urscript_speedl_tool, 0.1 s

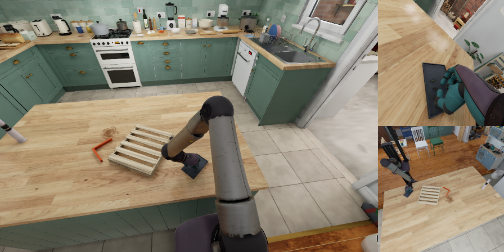R 18 787 455, 3 100 1, 97 -3 24, 4, tips 18 33 106, 18 61 108, 6 44 74, -10 40 66, -21 39 59. Base. Camera 807, 0 71 71, 100 0 0

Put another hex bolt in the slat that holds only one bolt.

speedl(in_tool([0.000, 0.000, 0.000, 0.00, 0.00, 0.00]), a=5)
rq_move(243)
set_thumb([0.000, 0.000, 0.000])
set_index([0.000, 0.000, 0.000])
set_middle([0.000, 0.000, 0.000])
set_ring([0.000, 0.000, 0.000])
set_little([0.000, 0.000, 0.000])
set_base([0.000, 0.000, 0.00])
